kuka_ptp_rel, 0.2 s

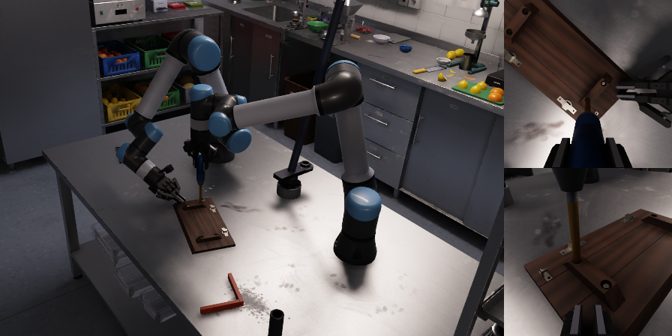R joints -8 23 124 101 48 34, 421 -173 792, -43 74 -52, 87 50 0, 10. L joints 47 16 93 109 90 71, 366 -105 965, 0 0 -100, 41 -91 0, 32. Camera 1267 1269 1892, -56 -67 -50, -79 62 5

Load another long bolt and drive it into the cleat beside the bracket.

L: GRIP(22.6)
